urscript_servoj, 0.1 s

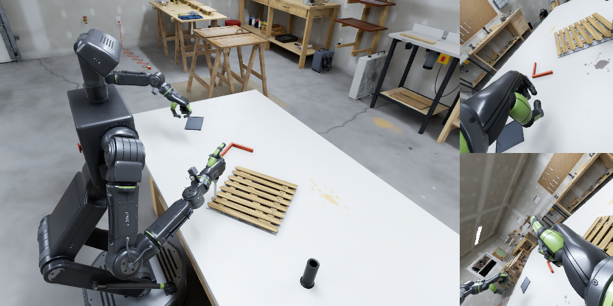R joints -22 33 -2 133 109 -15 11, 371 -124 243, 24 96 11, 95 -26 15, 0, tips 66 95 79, 22 35 64, 6 32 58, -12 29 53, -27 35 68. L joints 16 81 -20 123 88 -48 1, 406 277 172, 2 -17 -99, -83 55 -11, 4, tips 18 -33 106, 18 -61 108, 7 -44 74, -10 -40 66, -21 -39 60. Torso joints 397. Base. Camera -53 -999 942, 41 70 -59, 88 -48 4
servoj([-0.3898, 0.5685, -0.0331, 2.3127, 1.9098, -0.2655, 0.1844]) # right
rq_move(255) # right
set_thumb([0.066, 0.095, 0.079]) # right
set_index([0.022, 0.035, 0.064]) # right
set_middle([0.006, 0.032, 0.058]) # right
set_ring([-0.012, 0.029, 0.053]) # right
set_little([-0.027, 0.035, 0.068]) # right
servoj([0.2819, 1.4197, -0.3508, 2.1383, 1.5308, -0.8322, 0.0172]) # left
rq_move(244) # left
set_thumb([0.018, -0.033, 0.106]) # left
set_index([0.018, -0.061, 0.108]) # left
set_middle([0.007, -0.044, 0.074]) # left
set_ring([-0.010, -0.040, 0.066]) # left
set_little([-0.021, -0.039, 0.060]) # left
set_torso([0.397])
set_base([0.000, 0.000, 0.0000])

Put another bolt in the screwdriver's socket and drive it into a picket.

servoj([-0.3905, 0.5690, -0.0322, 2.3100, 1.9089, -0.2684, 0.1825]) # right
rq_move(254) # right
set_thumb([0.065, 0.095, 0.079]) # right
set_index([0.022, 0.037, 0.061]) # right
set_middle([0.005, 0.036, 0.056]) # right
set_ring([-0.012, 0.031, 0.050]) # right
set_little([-0.027, 0.036, 0.065]) # right
servoj([0.3580, 1.3984, -0.3715, 2.1649, 1.4279, -0.9797, 0.0579]) # left
set_index([0.018, -0.061, 0.107]) # left
set_ring([-0.010, -0.041, 0.066]) # left
